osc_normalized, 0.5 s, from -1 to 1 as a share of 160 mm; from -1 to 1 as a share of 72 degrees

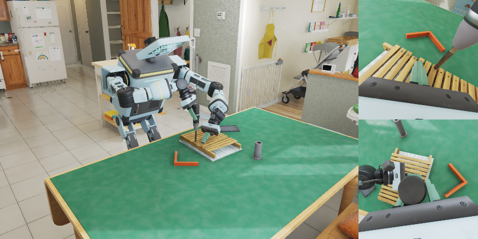R 591 -1 211, 46 22 -86, 43 -90 -1, 36. L 629 24 60, 25 -81 -53, -95 -30 0, 0. Base. Camera 1716 -1017 804, -73 57 -37, 62 78 0

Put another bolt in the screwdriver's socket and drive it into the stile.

[-0.019, 0.004, -0.003, 0.000, 0.000, 0.000, 0.52, 0.000, 0.000, 0.000, 0.000, 0.000, 0.000, 1.00, 0.000, 0.000, 0.000]
